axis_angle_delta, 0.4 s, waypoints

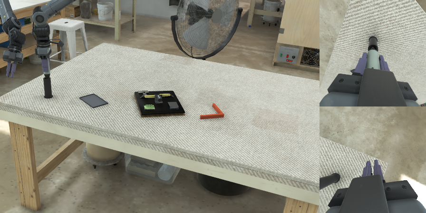R 472 -261 903, 58 0 -82, 28 -94 19, 11. L 392 -91 931, -1 2 -100, -98 -18 1, 35. Base. Camera 2140 721 1663, -89 -10 -45, -14 99 6

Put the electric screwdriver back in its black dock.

right position: -0.1 0.0 0.1
left position: -0.1 0.0 -1.0; rotation: -0.85 -0.52 0.00 1.0; gripper: 5.0
base: 0.0 0.0 0.0
